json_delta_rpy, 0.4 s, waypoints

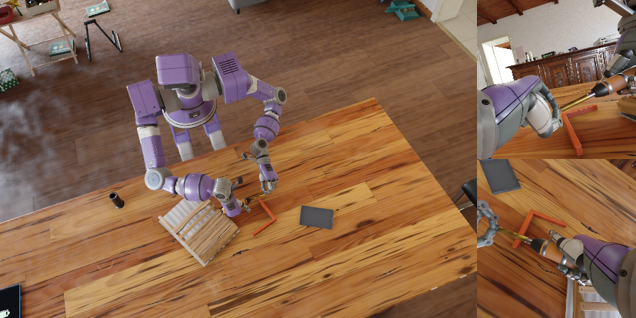R 477 32 840, -56 8 -83, 83 8 -55, 0, tips 66 96 78, 21 32 75, 5 28 62, -11 27 53. L 486 186 844, 58 -31 -75, -81 -26 -52, 0, tips 18 -40 106, 19 -51 108, 6 -45 62, -10 -43 55. Base. Camera 1224 -98 2397, -52 12 -84, 34 94 -7

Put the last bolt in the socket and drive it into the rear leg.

{"right": {"position": {"x": -0.3, "y": 1.1, "z": 0.4}, "rotation": {"roll": -0.3, "pitch": -0.2, "yaw": 0.2}, "thumb": {"thumb_x": -1.7, "thumb_y": -0.2, "thumb_z": 1.5}, "index": {"index_x": -0.5, "index_y": -0.1, "index_z": -5.5}, "middle": {"middle_x": 0.6, "middle_y": 1.8, "middle_z": -2.7}, "ring": {"ring_x": -0.2, "ring_y": 2.3, "ring_z": -2.4}}, "left": {"position": {"x": 1.6, "y": -0.5, "z": -0.8}, "rotation": {"roll": -0.1, "pitch": 0.0, "yaw": -0.1}, "thumb": {"thumb_x": 2.3, "thumb_y": -11.1, "thumb_z": -7.1}, "index": {"index_x": 2.0, "index_y": 9.7, "index_z": -6.1}, "middle": {"middle_x": 0.0, "middle_y": 0.7, "middle_z": 0.8}, "ring": {"ring_x": 0.0, "ring_y": 0.0, "ring_z": -0.1}}, "base": {"forward": 0.0, "left": 0.1, "turn_left": 0.0}}
